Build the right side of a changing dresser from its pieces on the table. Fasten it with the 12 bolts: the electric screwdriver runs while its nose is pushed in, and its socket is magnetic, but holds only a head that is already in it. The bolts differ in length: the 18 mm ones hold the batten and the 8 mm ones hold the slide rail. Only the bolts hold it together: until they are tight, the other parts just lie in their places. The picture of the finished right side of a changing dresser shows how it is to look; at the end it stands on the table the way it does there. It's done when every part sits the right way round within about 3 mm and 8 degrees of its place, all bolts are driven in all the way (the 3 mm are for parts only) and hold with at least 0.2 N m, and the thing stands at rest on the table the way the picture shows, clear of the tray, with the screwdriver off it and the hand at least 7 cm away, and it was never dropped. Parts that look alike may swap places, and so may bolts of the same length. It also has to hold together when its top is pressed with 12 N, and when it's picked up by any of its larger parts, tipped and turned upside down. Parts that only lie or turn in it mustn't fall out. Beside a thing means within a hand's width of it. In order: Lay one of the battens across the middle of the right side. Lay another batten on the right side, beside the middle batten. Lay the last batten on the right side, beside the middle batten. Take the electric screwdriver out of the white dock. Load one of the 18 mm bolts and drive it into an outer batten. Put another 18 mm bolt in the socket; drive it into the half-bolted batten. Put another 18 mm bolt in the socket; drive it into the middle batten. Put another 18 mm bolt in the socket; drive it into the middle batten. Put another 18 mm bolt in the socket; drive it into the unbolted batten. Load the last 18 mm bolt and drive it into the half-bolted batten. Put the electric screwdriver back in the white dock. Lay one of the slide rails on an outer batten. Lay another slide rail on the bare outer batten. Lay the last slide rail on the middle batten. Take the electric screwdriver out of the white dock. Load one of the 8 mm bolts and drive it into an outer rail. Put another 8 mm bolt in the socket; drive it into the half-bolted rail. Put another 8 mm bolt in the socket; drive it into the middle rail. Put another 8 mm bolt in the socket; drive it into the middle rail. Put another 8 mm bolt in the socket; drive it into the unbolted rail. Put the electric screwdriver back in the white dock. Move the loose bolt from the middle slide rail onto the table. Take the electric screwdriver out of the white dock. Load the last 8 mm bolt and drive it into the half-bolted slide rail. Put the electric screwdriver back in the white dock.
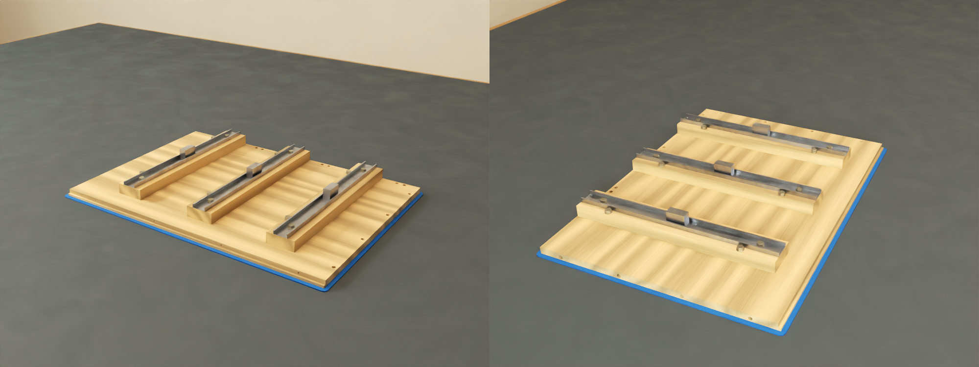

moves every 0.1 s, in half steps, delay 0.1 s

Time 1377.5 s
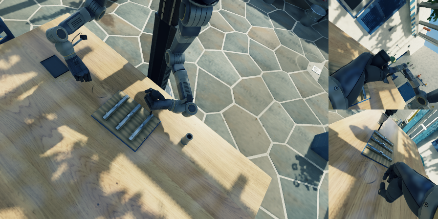C563 R426703383499600500567500426001t518535606i518560608m506544574r490541566l478540559e431663471 L505671353430492571570513570000t536436603i520464571m505466570r491470566l479471564e543671409

L501506502r498487492
hold
hold
hold
Ll499488483
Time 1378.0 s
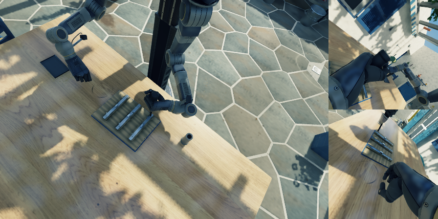C563 R426703383499600500567500426001t518535606i518560608m506544574r490541566l478540559e431663471 L505672353430492571570514570000t536436603i520464571m505466570r491470566l479471564e543671408

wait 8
Lm501491488
hold
hold
hold
hold
Lm500491489l499489483
hold
hold
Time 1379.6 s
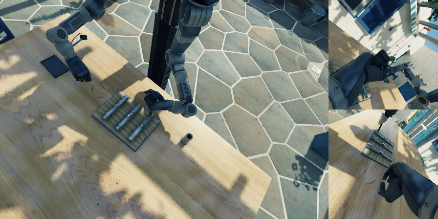C563 R426703383499600500567500426001t518535606i518560608m506544574r490541566l478540559e431663471 L505672353430492571570513570000t536436603i520464571m506466570r491470566l479471564e543671408

hold
Lm499490489
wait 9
Lm500491489
hold
hold
hold
hold
hold
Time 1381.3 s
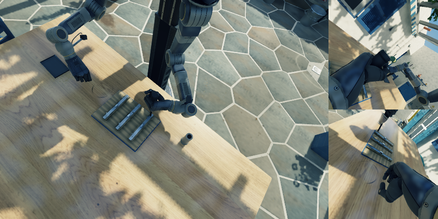C563 R426703383499600500567500426001t518535606i518560608m506544574r490541566l478540559e431663471 L505672353430492571570513570000t536436603i520464571m505466570r491470566l478471564e543671408

hold
Ll500488483
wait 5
Lm501491488
hold
hold
hold
hold
Lm500490489l499488483
hold
hold
hold
Lm499491489
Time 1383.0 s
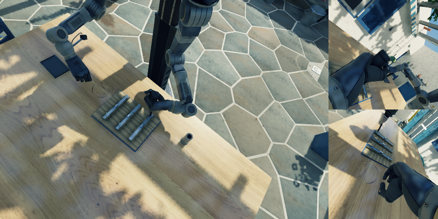C563 R426703383499600500567500426001t518535606i518560608m506544574r490541566l478540559e431663471 L505672353430492571570513570000t536436603i520464571m505466570r491470566l479471564e543671408

hold
L501500502
L501502502
L501504502
L501504502499500496500
hold
